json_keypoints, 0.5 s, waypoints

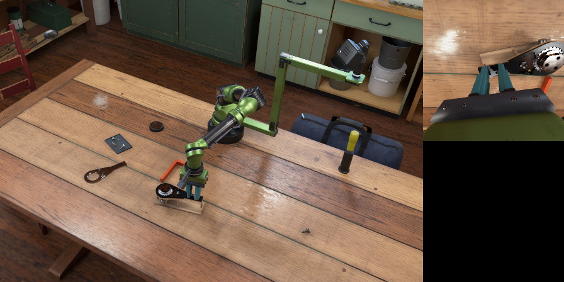R 475 110 79, 1 0 -100, 21 -98 0, 23. Camera 1486 705 1348, -67 -35 -65, -49 87 3
{"arm": {"points": [474.2, 110.3, 199.4, 470.4, 131.3, 79.4, 479.4, 89.5, 79.4]}}

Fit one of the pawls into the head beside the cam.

{"arm": {"points": [482.1, 98.3, 214.6, 475.4, 107.7, 94.7, 483.6, 89.3, 94.5]}}
